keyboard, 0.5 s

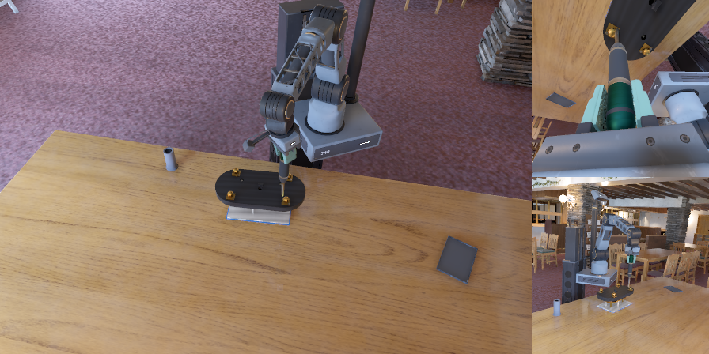R 67 774 812, 17 98 11, -54 0 84, 30. Base. Camera 1088, 1 73 68, 100 -1 0

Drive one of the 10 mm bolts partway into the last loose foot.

> d11 r9 w35 x30
